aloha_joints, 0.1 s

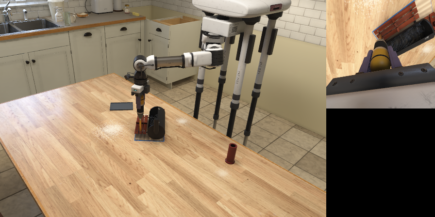R joints -45 102 96 85 77 85 26, 817 29 207, 0 0 -100, -90 -44 0, 36. Torso joints 663. Base. Camera 1571 998 891, -60 -63 -50, -74 67 4
[-0.788, 1.779, 1.679, 1.481, 1.352, 1.483, 0.446, 0.33, 0.663, 0.000, 0.000, 0.000]

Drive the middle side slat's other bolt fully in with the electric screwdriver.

[-0.789, 1.773, 1.667, 1.480, 1.360, 1.494, 0.610, 0.00, 0.663, 0.000, 0.000, 0.000]
